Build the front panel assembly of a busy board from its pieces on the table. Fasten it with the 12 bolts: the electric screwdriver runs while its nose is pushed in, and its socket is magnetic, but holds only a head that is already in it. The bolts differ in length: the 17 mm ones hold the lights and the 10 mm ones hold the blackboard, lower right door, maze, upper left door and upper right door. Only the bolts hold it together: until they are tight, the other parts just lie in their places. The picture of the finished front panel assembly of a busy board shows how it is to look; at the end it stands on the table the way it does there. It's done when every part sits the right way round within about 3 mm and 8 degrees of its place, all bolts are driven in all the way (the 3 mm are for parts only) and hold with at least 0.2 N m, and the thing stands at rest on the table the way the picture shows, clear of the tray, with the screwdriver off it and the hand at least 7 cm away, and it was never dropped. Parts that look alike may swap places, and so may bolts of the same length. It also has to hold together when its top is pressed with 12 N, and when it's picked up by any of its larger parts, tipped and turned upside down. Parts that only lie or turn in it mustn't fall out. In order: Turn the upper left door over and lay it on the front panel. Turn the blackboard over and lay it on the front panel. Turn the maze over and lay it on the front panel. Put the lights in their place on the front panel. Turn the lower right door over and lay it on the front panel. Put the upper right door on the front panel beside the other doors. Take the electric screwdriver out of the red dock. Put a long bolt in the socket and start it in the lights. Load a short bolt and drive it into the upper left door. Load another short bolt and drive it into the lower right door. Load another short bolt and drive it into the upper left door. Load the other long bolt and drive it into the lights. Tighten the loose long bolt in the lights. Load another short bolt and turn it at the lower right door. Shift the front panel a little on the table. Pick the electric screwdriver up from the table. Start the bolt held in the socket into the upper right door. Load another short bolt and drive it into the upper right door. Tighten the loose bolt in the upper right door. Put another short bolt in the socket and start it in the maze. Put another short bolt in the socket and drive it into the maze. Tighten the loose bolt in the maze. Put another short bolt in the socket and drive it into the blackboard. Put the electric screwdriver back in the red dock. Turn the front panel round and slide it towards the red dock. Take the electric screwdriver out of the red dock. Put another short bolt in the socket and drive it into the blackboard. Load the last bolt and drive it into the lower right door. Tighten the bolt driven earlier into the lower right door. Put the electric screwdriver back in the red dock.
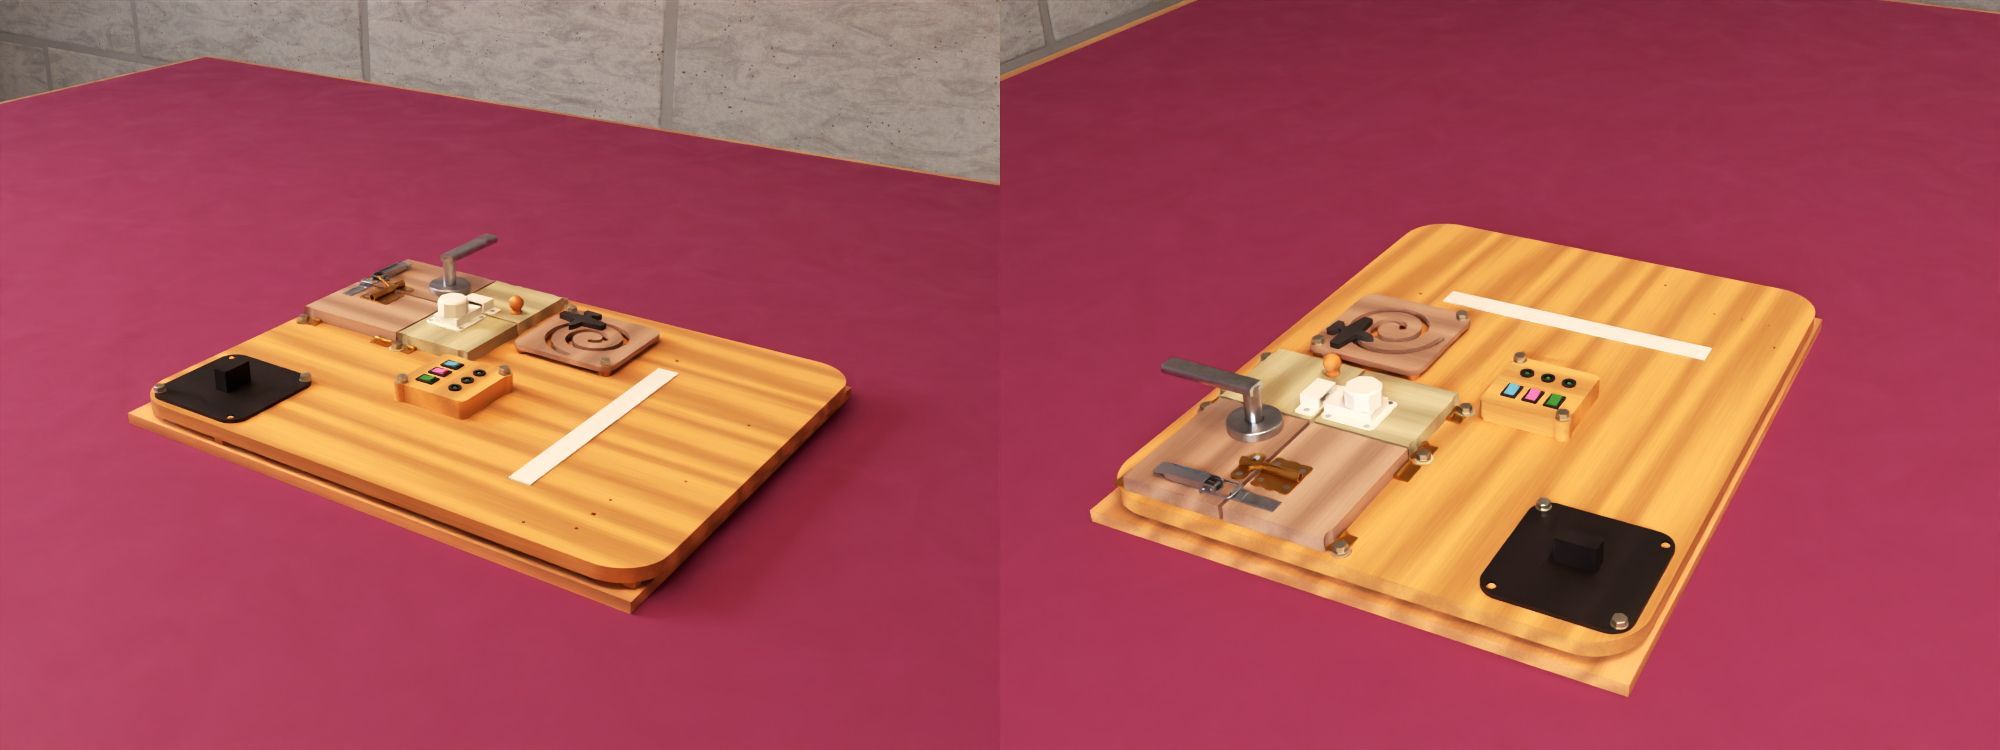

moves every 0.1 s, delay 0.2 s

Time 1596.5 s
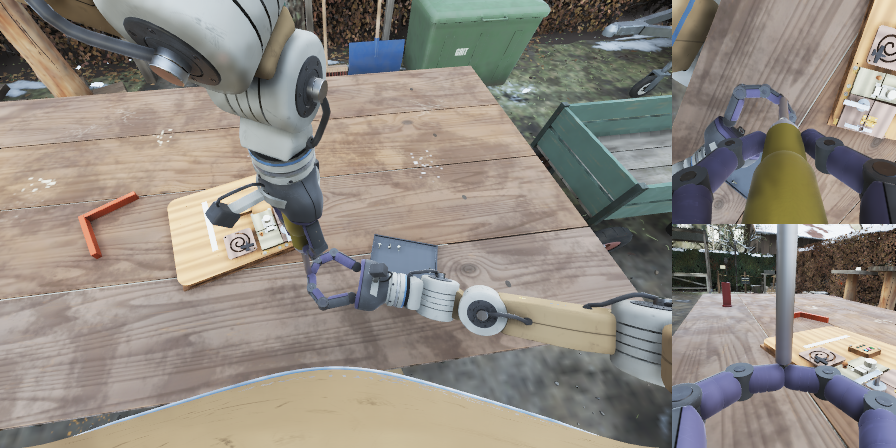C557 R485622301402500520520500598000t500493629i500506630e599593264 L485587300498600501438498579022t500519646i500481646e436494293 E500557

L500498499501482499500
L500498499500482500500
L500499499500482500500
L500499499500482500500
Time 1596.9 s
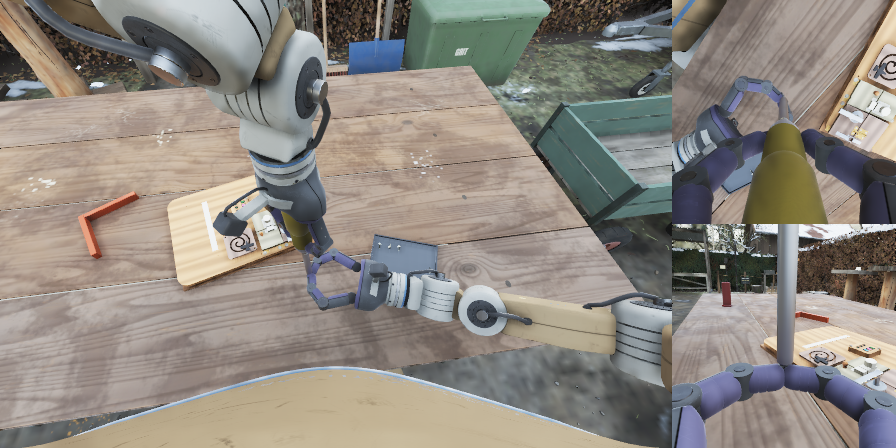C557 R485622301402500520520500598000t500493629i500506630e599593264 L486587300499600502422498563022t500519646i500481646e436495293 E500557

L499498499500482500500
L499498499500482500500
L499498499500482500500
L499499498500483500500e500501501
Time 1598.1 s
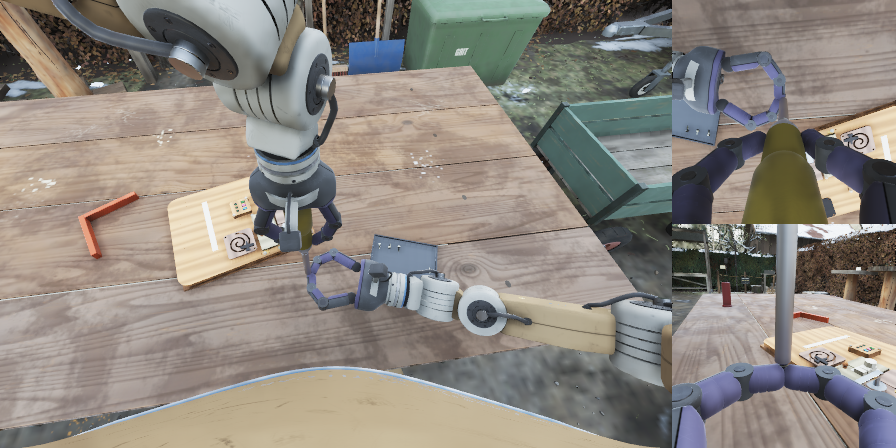C557 R485622301402500520520500598000t500493629i500506630e599593264 L486587300497600499401497487022t500519646i500481646e436499296 E500557

L499498500501483500500e500501500
L499498499501487500500
hold
hold
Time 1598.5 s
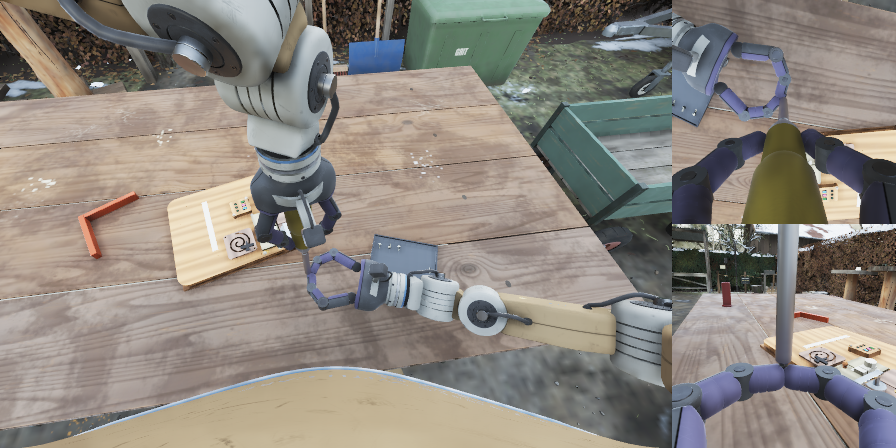C557 R485622301402500520520500598000t500493629i500506630e599593264 L486587300497600499406497465022t500519646i500481646e437500296 E500557

L499498499
L499497499
hold
L499497499
hold
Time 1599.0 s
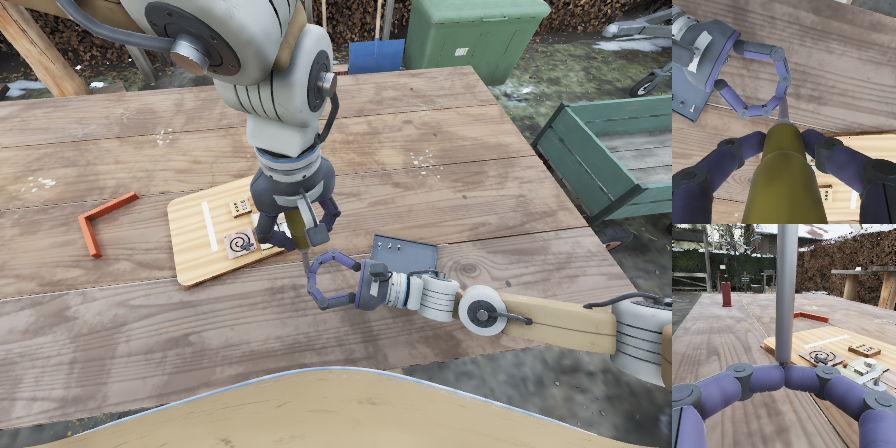C557 R485622301402500520520500598000t500493629i500506630e599593264 L486587300497600499408497460022t500519646i500481646e436500296 E500557

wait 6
L500499499
hold
L500499498
L499498497
hold
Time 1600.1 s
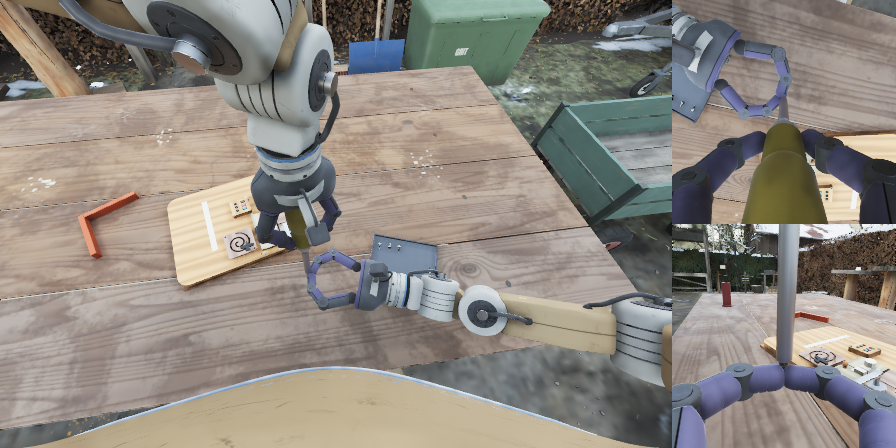C557 R485622301402500520520500598000t500493629i500506630e599593264 L486587300497600499408497460022t500519646i500481646e437500296 E500557

L498498499
hold
L498499500
hold
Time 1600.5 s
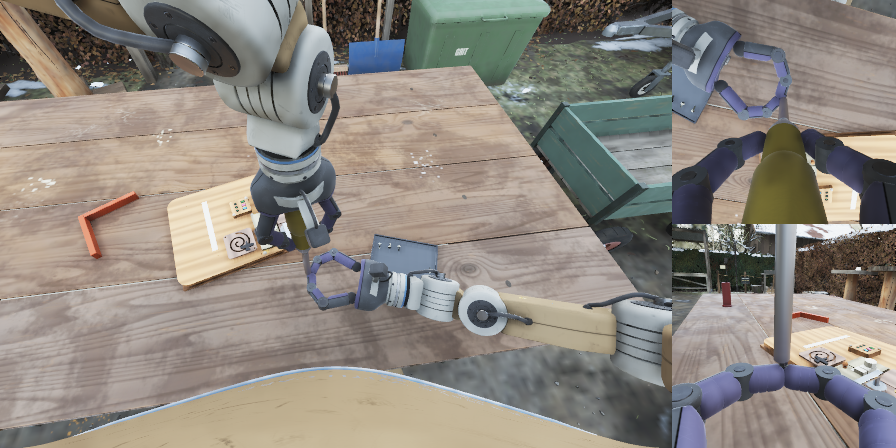C557 R485622301402500520520500598000t500493629i500506630e599593264 L486587300497600499408497460022t500519646i500481646e437500296 E500557

hold
L500498498
hold
hold
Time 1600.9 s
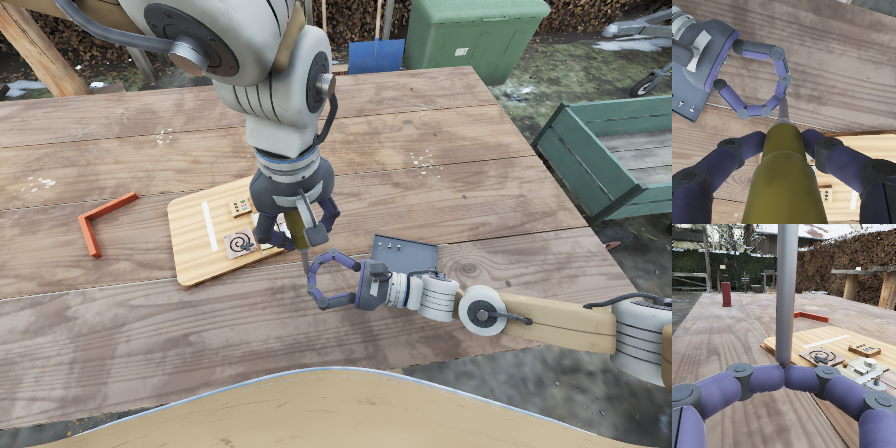C557 R485622301402500520520500598000t500493629i500506630e599593264 L486587300497600499408497461022t500519646i500481646e436500296 E500557

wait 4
L499498500
hold
L500499499
L500499498
hold
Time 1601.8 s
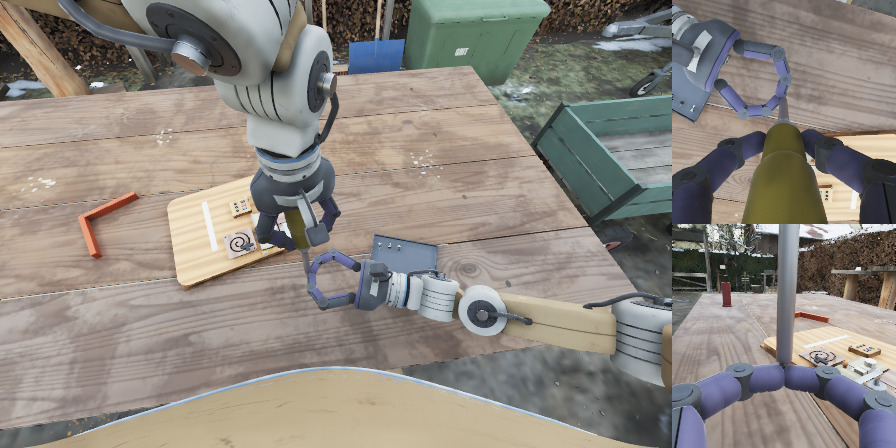C557 R485622301402500520520500598000t500493629i500506630e599593264 L486587300497600499408497461022t500519646i500481646e436500296 E500557

L499499498
hold
hold
hold
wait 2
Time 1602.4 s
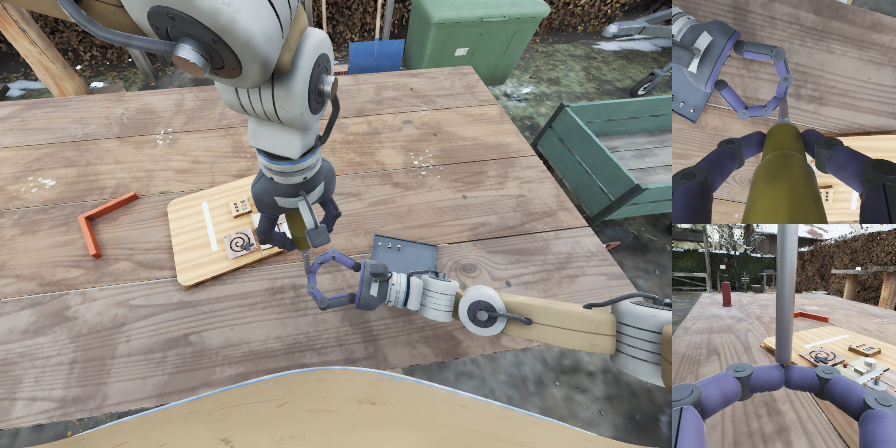C557 R485622301402500520520500598000t500493629i500506630e599593264 L486587300497600499408497460022t500519646i500481646e437500296 E500557

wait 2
L499498499500501500500
L498498499500507500500
L498498499500514500500
L498498499500517500500
L499498499500518500500
L499499499500518500500
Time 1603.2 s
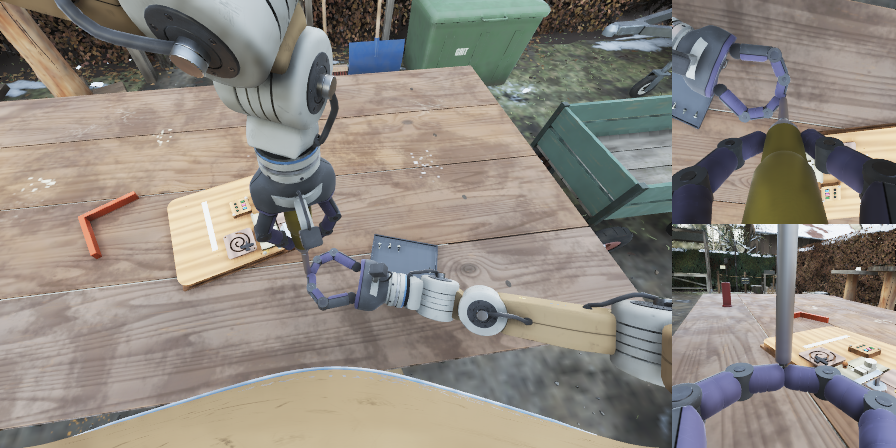C557 R485622301402500520520500598000t500493629i500506630e599593264 L486587300497600499404497471022t500519646i500481646e436500296 E500557

L499499498500518500500e500496498
L498498498500518500500
L498498499500518500500
L499498499500517500500
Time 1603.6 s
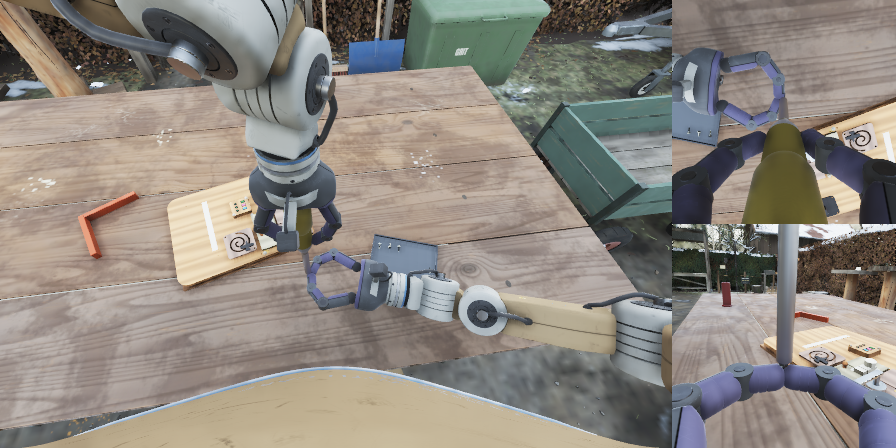C557 R485622301402500520520500598000t500493629i500506630e599593264 L486587300497600500400497497022t500519646i500481646e437498295 E500557

L499498499500517500500
L499498499500518500500
L498498499500518500500
L499499499500517500500
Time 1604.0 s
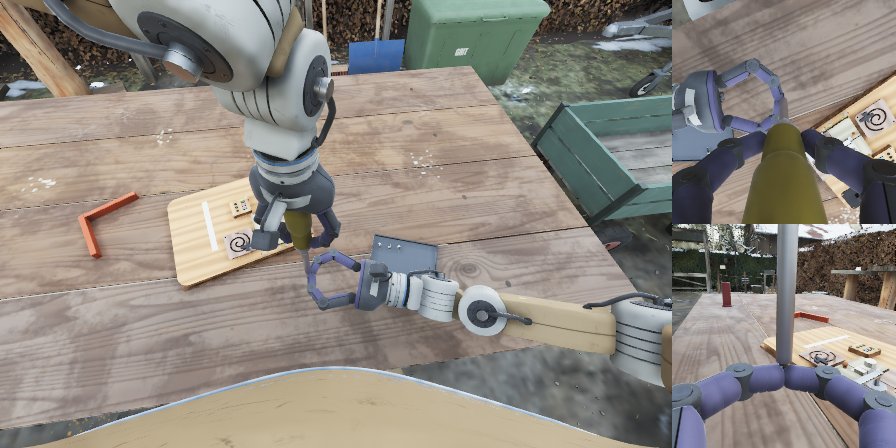C557 R485622301402500520520500598000t500493629i500506630e599593264 L486587300497600500403497524022t500519646i500481646e436497295 E500557

L499499499500517499500e499496498
L499498499500518499500
L498498499500518500500
L498499499500517500500
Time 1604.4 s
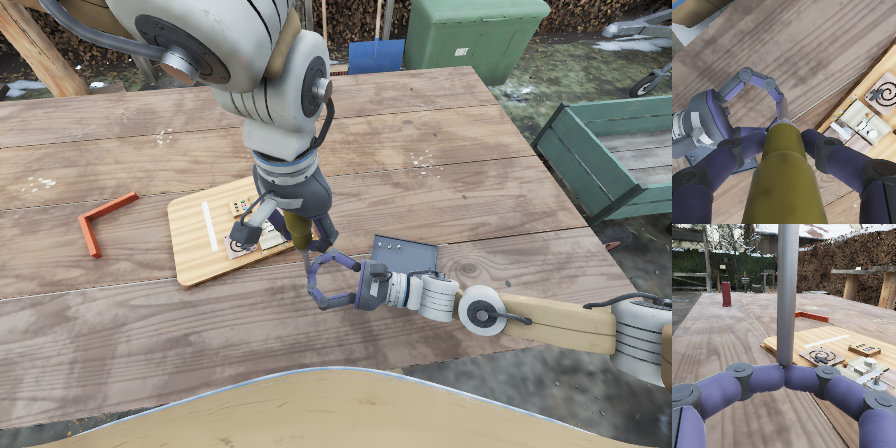C557 R485623301402500520520500598000t500493629i500506630e599593264 L486587300498600501412498548022t500519646i500481646e436496294 E500557

L498498499500518500500
L499498499500518500500
L499498499500515500500
L499498499501503500500
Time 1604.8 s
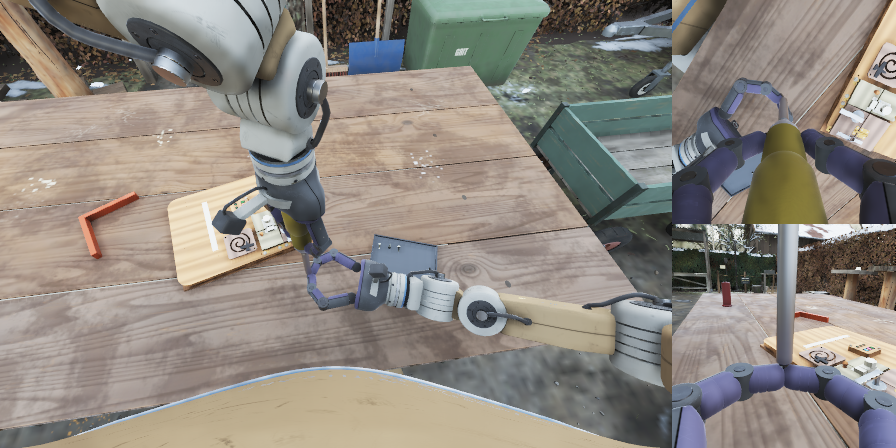C557 R485623301402500520520500598000t500493629i500506630e599593264 L485587300498600501426498567022t500519646i500481646e436495293 E500557

L500498498501490500500
L500498498500483500500
L500498499500482499500
L500499499500482499500
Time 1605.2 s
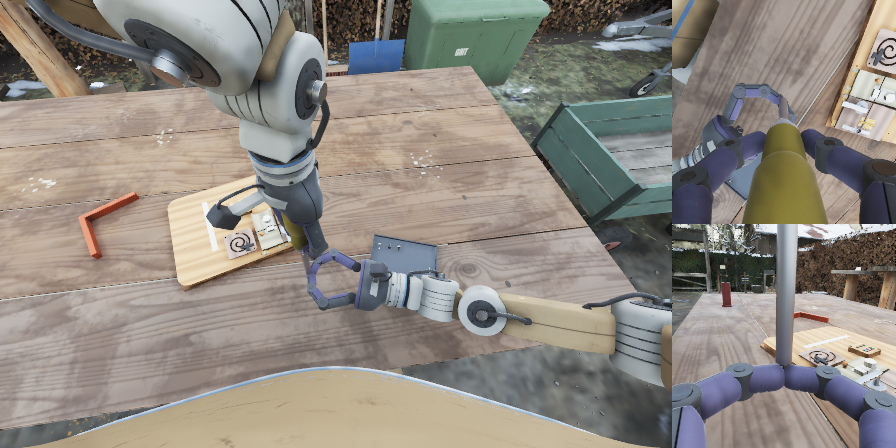C557 R485622301402500520520500598000t500493629i500506630e599593264 L485587300498600502433498574022t500519646i500481646e436495293 E500557

L500499499500482500500e501501500
L500498499500482500500
L499498499501482500500
L499498499501482500500
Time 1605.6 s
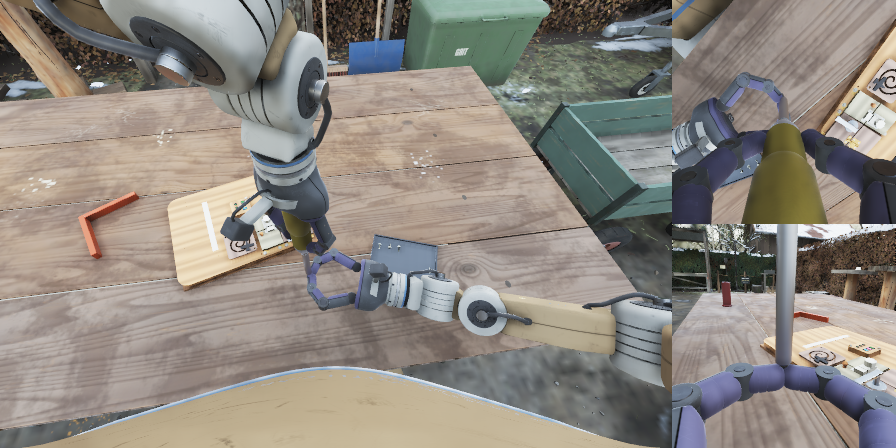C557 R485622301402500520520500598000t500493629i500506630e599593264 L485587300498600501415498553022t500519646i500481646e436496294 E500557

L499498499500482500500
L499498498500483500500
L500499498500483500500
L500499498500482500500
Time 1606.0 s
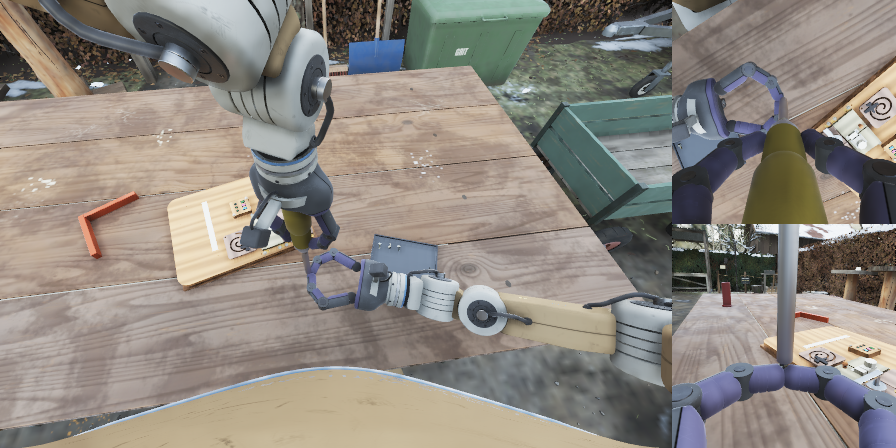C557 R485622301402500520520500598000t500493629i500506630e599593264 L485587300498600501405498532022t500519646i500481646e436497295 E500557

L500498499500482500500
L500498499501482500500
L501498499501482500500
L500498499500482500500
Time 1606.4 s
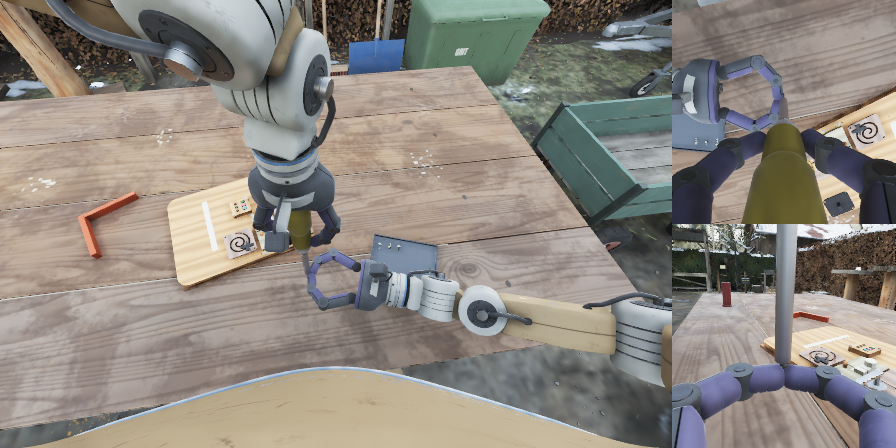C557 R485622301402500520520500598000t500493629i500506630e599593264 L485587300497600500400497505022t500519646i500481646e436498295 E500557

L500498499500483499500e500501501
L500498499500483500500
L499498499500483500500
L499499499500490500500
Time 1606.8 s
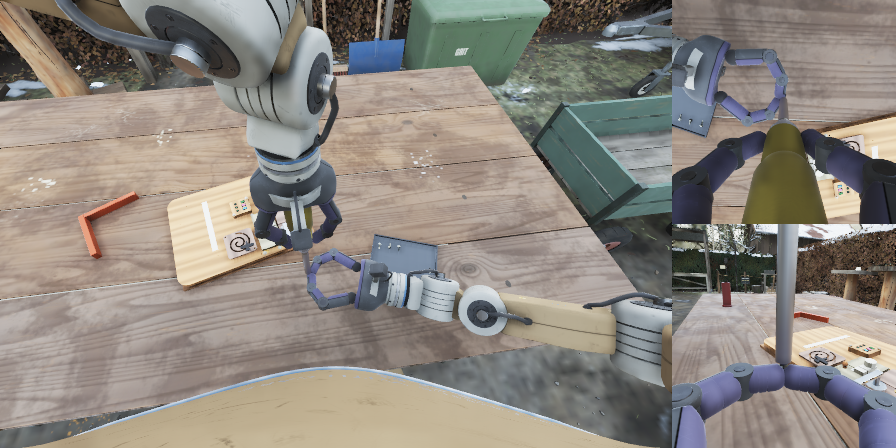C557 R485622301402500520520500598000t500493629i500506630e599593264 L486587300497600499402497478022t500519646i500481646e436499296 E500557

L499498499
hold
L499497498
hold
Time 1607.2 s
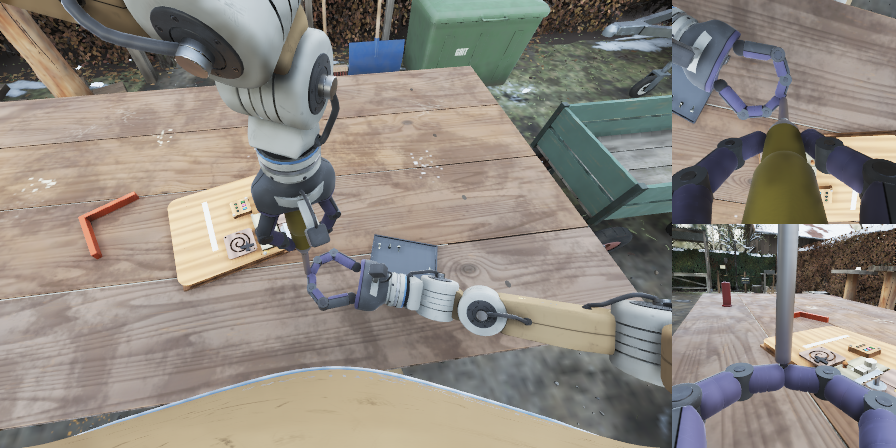C557 R485623301402500520520500598000t500493629i500506630e599593264 L486587300497600499408497460022t500519646i500481646e437500296 E500557

L499497499
hold
hold
hold
hold
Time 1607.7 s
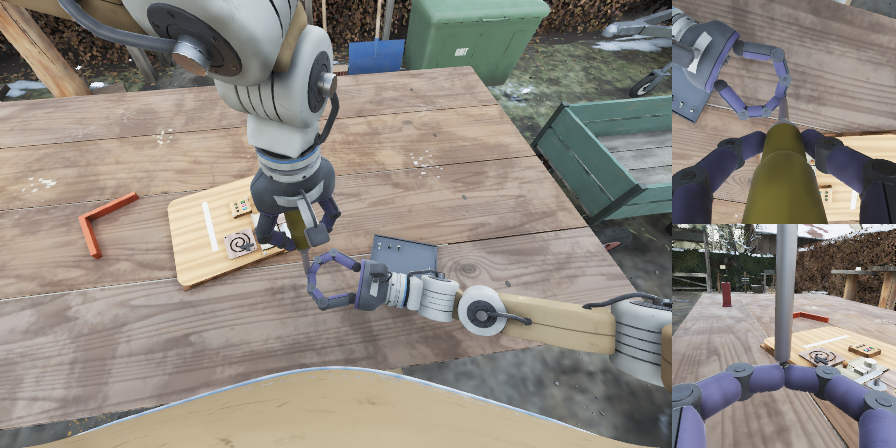C557 R485623301402500520520500598000t500493629i500506630e599593264 L486587300497600499408497461022t500519646i500481646e437500296 E500557

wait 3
L499497499e500496497
L499496499500501500500
L499494499500503500500
L500494500500507500500
L500495502500514500500
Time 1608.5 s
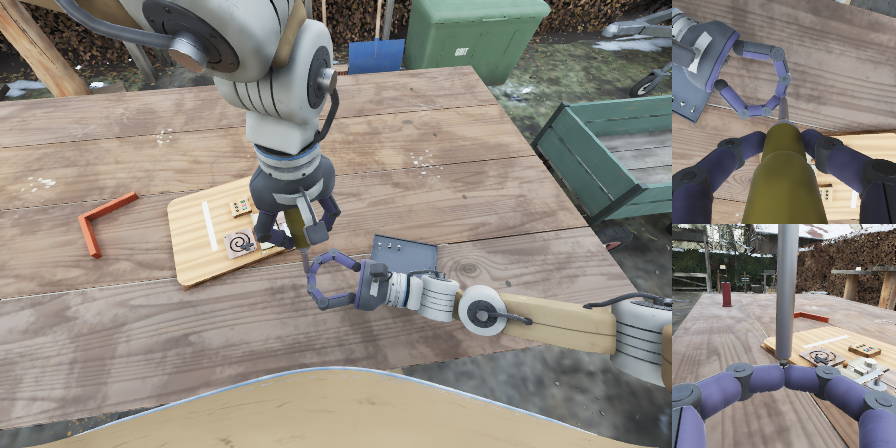C557 R485622301402500520520500598000t500493629i500506630e599593264 L486586300497600499408497462022t500519646i500481646e437498296 E500557

L499497502500520499500e500495497
L499498503499526499500
L499498503499527500500
L499498503500524500500
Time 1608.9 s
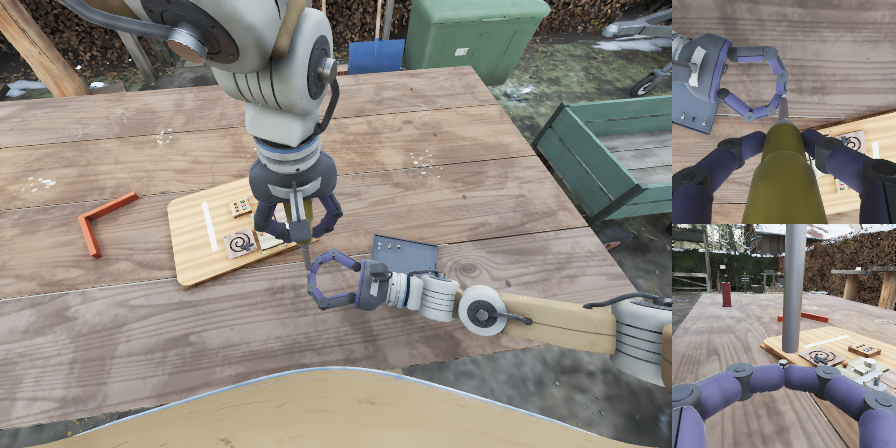C557 R485622301402500520520500598000t500493629i500506630e599593264 L486585301498600499401498485022t500519646i500481646e437497294 E500557

L500499502500518499500
L499499501500512500500
L499499500500506500500
hold
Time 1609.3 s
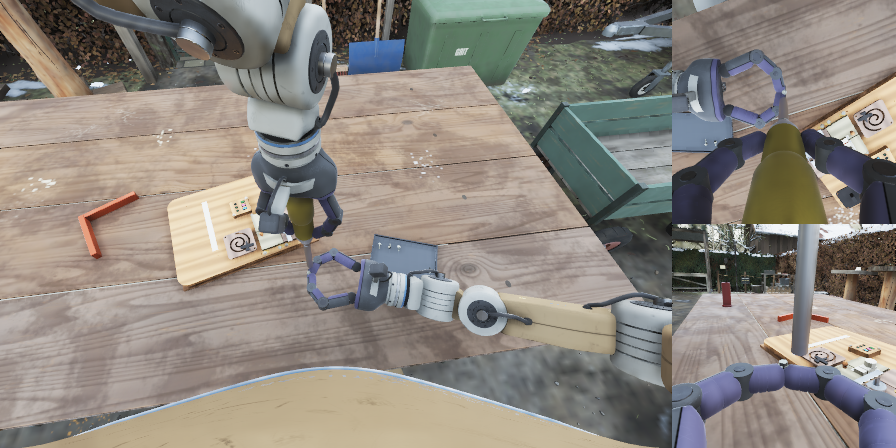C557 R485622301402500520520500598000t500493629i500506630e599593264 L486585303498600499401498517022t500519646i500481646e437496294 E500557

hold
hold
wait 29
L499499497500495500500
L498500495500489500500
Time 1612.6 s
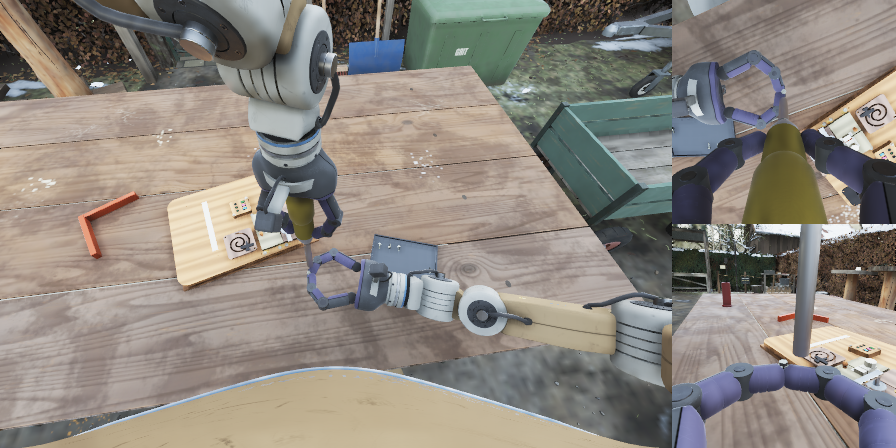C557 R485622301402500520520500598000t500493629i500506630e599593264 L486585303498600499402498520022t500519646i500481646e437496294 E500557

L498500494501485500500
L498500493500484500500
L498500494500483500500e499501501
L499500497500484500500
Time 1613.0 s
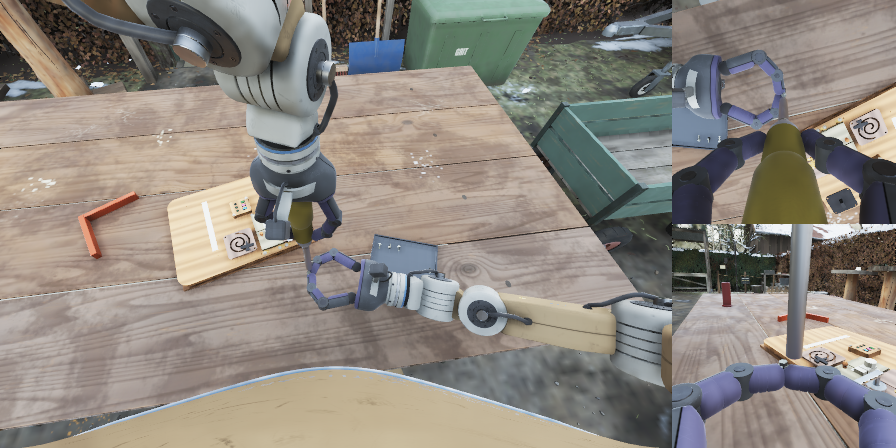C557 R485622301402500520520500598000t500493629i500506630e599593264 L486586301498600499400498503022t500519646i500481646e437497294 E500557

L499499498500484500500
L499499499500484500500
L499499499500484500500
L500499498500484500500
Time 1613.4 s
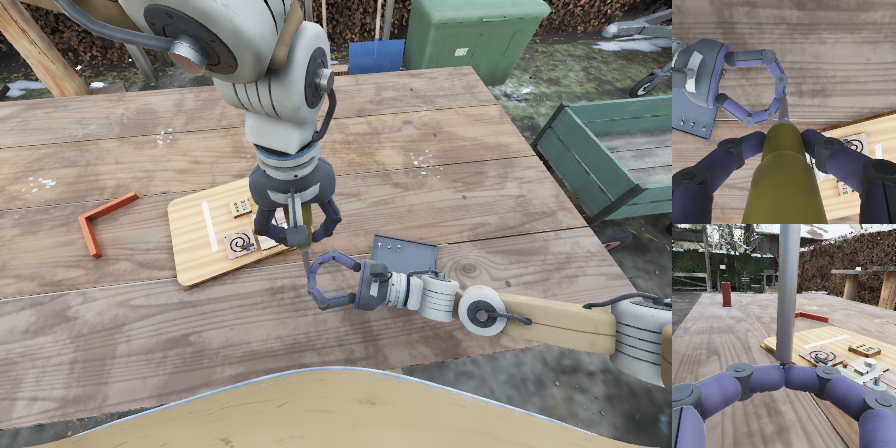C557 R485622301402500520520500598000t500493629i500506630e599593264 L486587300498600498402498482022t500519646i500481646e436498295 E500557

L500498498500489500500
L499498498
hold
hold
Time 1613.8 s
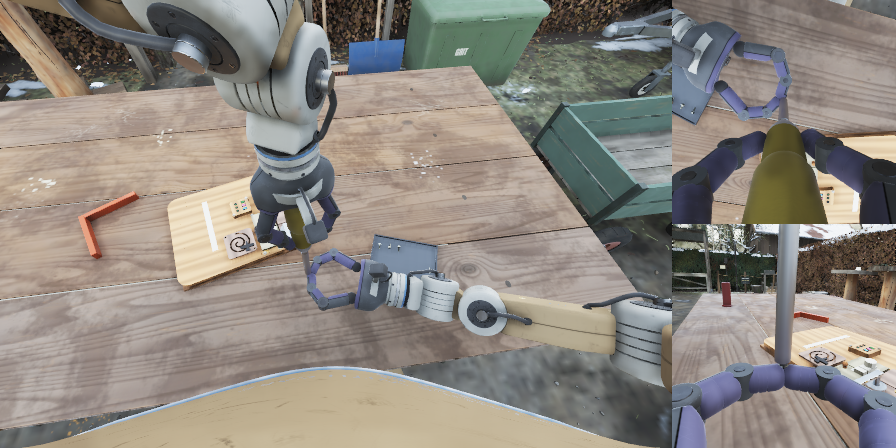C557 R485622301402500520520500598000t500493629i500506630e599593264 L486587300498600498408497461022t500519646i500481646e436499296 E500557

L498499499
L498499500
L499499500
L501498500
L501498498
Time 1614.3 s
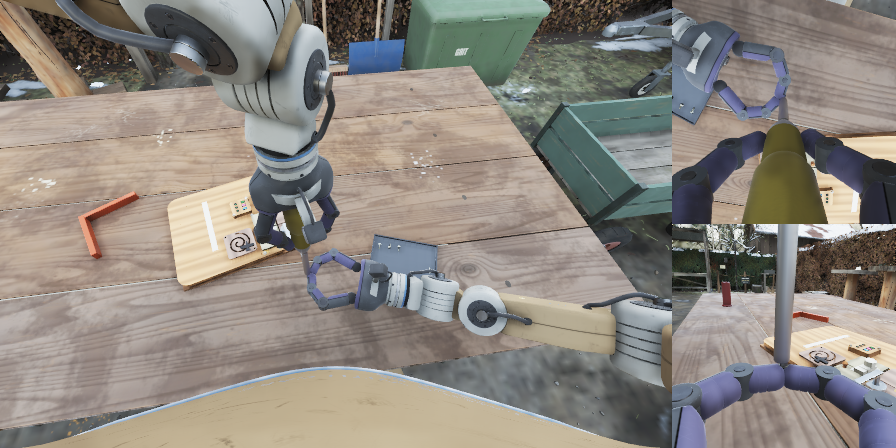C557 R485623301402500520520500598000t500493629i500506630e599593264 L486587300498600498408497461022t500519646i500481646e436499296 E500557

hold
L499499497
hold
L498499498
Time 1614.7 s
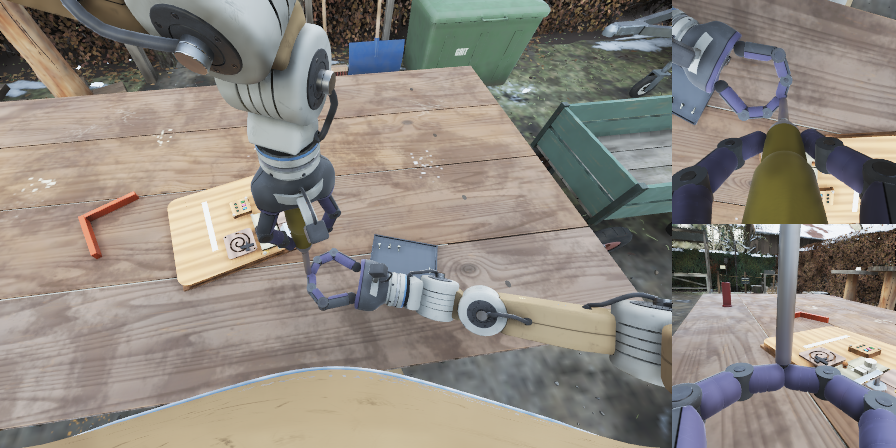C557 R485622301402500520520500598000t500493629i500506630e599593264 L486587300498600498408497461022t500519646i500481646e436499296 E500557

L498499499
L499499499500499500500
hold
L499499499500500500500
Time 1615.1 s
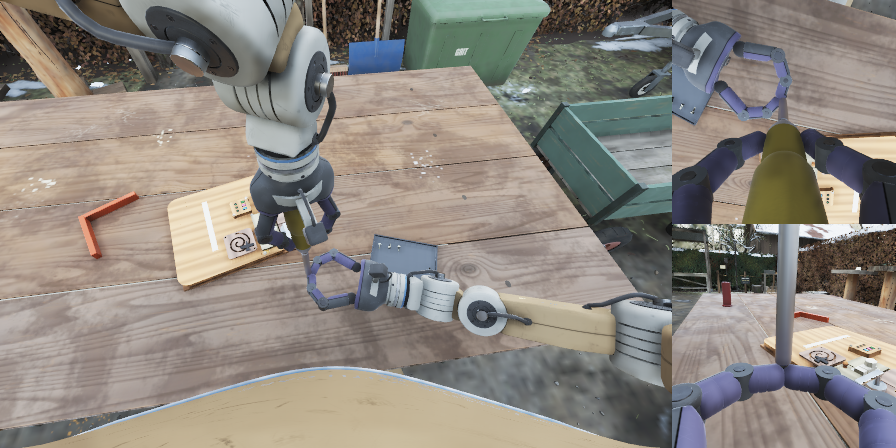C557 R485623301402500520520500598000t500493629i500506630e599593264 L486587300498600498408497461022t500519646i500481646e436500296 E500557

hold
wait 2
L499498499500503500500
L499498499500510500500
L499498499500515500500
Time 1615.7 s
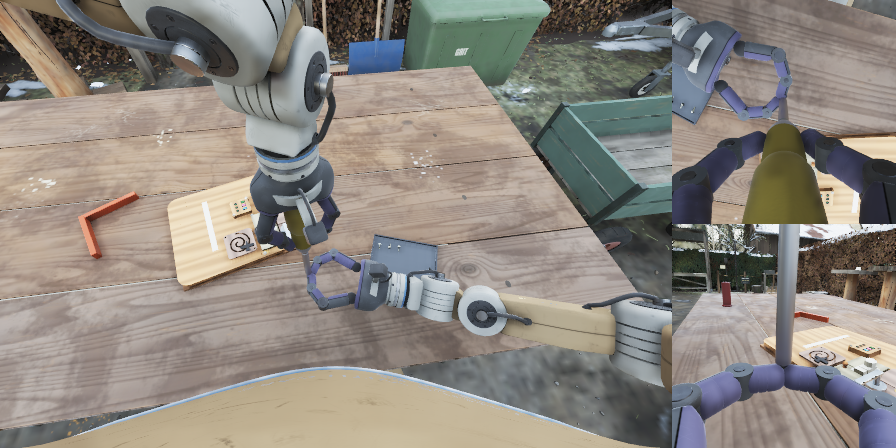C557 R485623301402500520520500598000t500493629i500506630e599593264 L486588300498600498408498460022t500519646i500481646e436500296 E500557

L499499499500517500500
L498499498500518500500e501495497
L498498498500518500500
L498498499500518500500
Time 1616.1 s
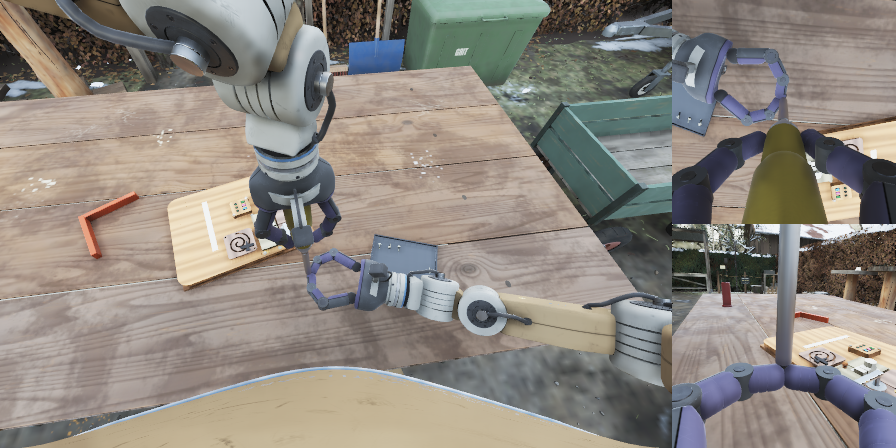C557 R485622301402500520520500598000t500493629i500506630e599593264 L486587300498600498403498475022t500519646i500481646e436499296 E500557

L499498499500518500500
L499498499500518500500
L499498499501518500500
L499498499501517500500
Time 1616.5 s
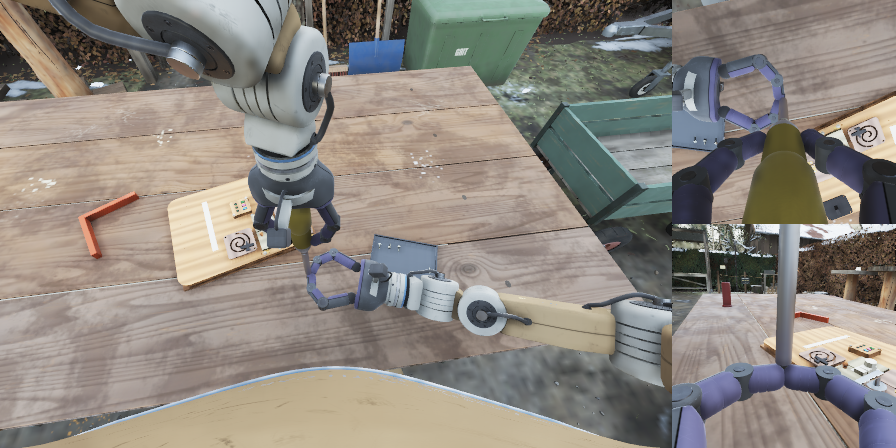C557 R485622301402500520520500598000t500493629i500506630e599593264 L485588300498600498400498503022t500519646i500481646e436497295 E500557

L499498499500517500500
L499498499500518500500
L499498499500518500500
L499498499500517500500
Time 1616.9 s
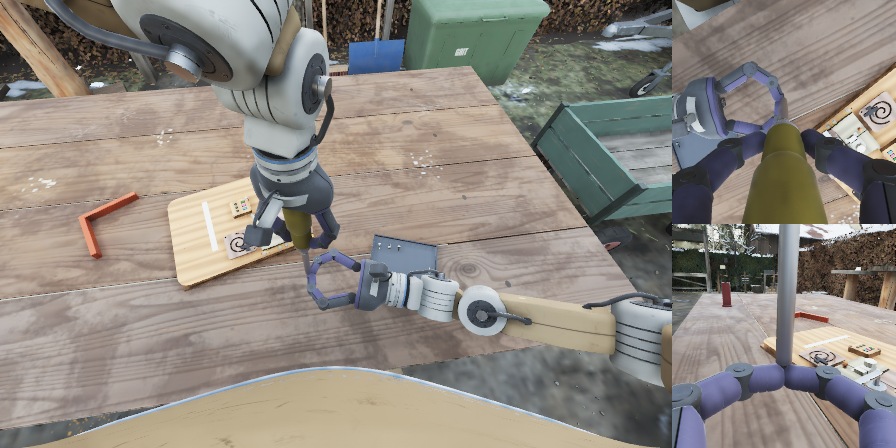C557 R485622301402500520520500598000t500493629i500506630e599593264 L485587300498600499405498532022t500519646i500481646e436496294 E500557

L499498499501517500500e501495496
L499498499501518500500
L498498499500518500500
L498498499500517500500
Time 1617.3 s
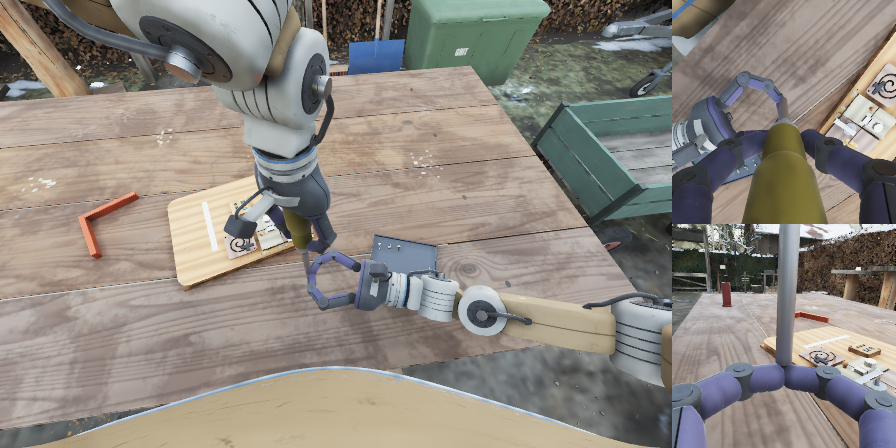C557 R485622301402500520520500598000t500493629i500506630e599593264 L485587300497600500415498553022t500519646i500481646e437495293 E500557

L499498499500517500500
L499498498500513500500
L499499498501499500500
L500499499501487500500
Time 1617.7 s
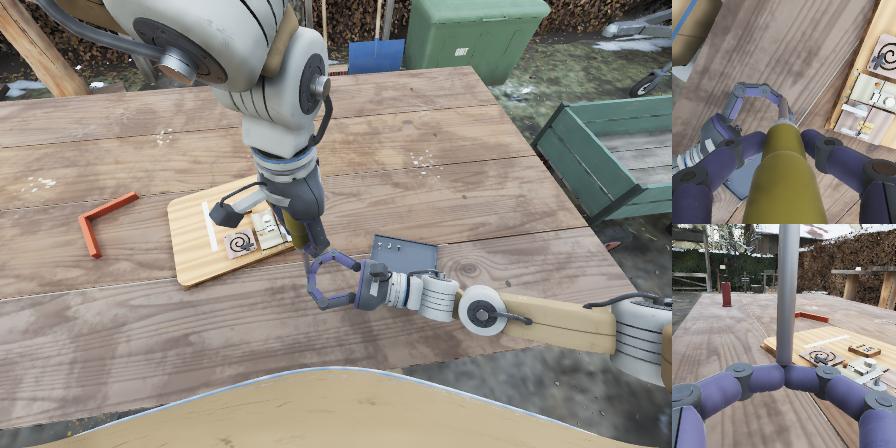C557 R485622301402500520520500598000t500493629i500506630e599593264 L485587301498600500432498574022t500519646i500481646e437493292 E500557

L500498499500482500500
L500498499500481499500
L499498499500482499500e499501501
L499498499500482500500
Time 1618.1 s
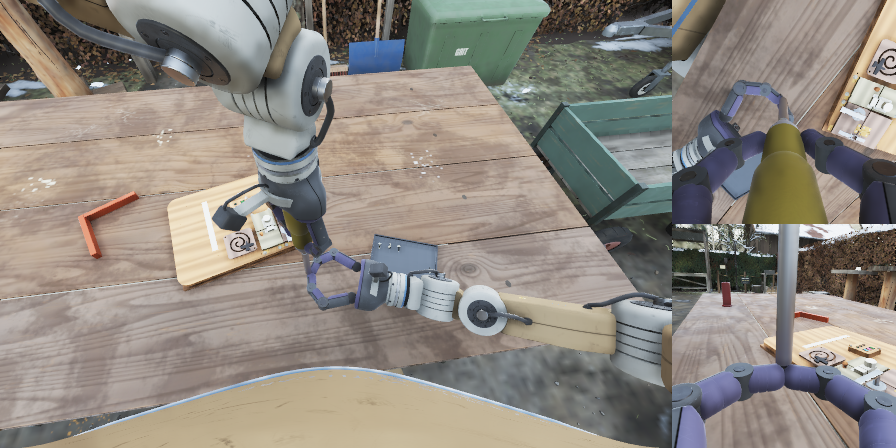C557 R485622301402500520520500598000t500493629i500506630e599593264 L485587300497600500426498568022t500519646i500481646e437494293 E500557

L500498499500483500500
L499499499500482500500
L499498499501482500500
L499498499501482500500
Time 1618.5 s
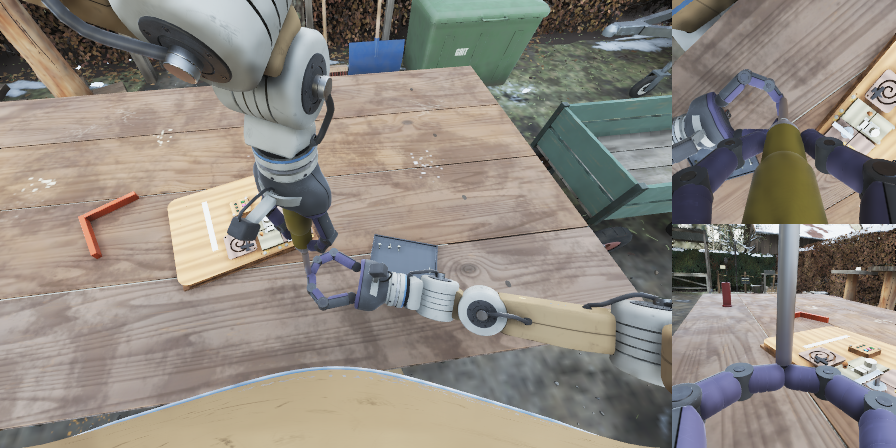C557 R485622301402500520520500598000t500493629i500506630e599593264 L485587300497600499411498546022t500519646i500481646e437495293 E500557

L499498498500482500500
L499498498500482500500
L500499499500483500500
L500499499500482500500
